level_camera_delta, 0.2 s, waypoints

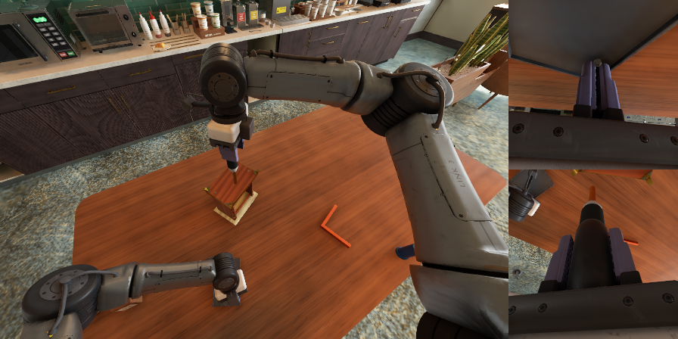R -51 308 284, -1 100 0, 28 0 96, 34. L -67 739 -5, 12 93 -35, 94 0 33, 2. Base. Head -27 54. Camera 763, 0 81 59, 100 0 0

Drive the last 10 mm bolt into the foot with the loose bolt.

R499499500500500500466 L496448526516510488504 B500500500 E500500
